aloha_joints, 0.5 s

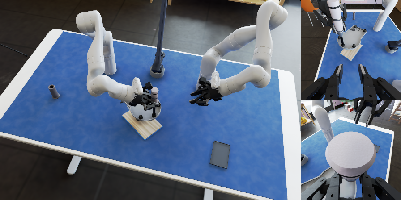R joints 16 40 -9 67 -45 83 -74, 471 80 324, -39 67 -63, 87 50 0, 34. L joints -70 29 -68 98 -20 75 100, 418 270 350, 0 -72 -70, -100 0 0, 39. Camera 1166 220 1309, -57 -13 -81, -24 97 2
[-1.225, 0.510, -1.194, 1.709, -0.341, 1.307, 1.737, 0.45, 0.282, 0.699, -0.164, 1.171, -0.777, 1.454, -1.291, 0.40]

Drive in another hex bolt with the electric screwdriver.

[-1.224, 0.510, -1.194, 1.709, -0.341, 1.307, 1.738, 0.45, 0.282, 0.704, -0.162, 1.184, -0.776, 1.441, -1.280, 0.00]
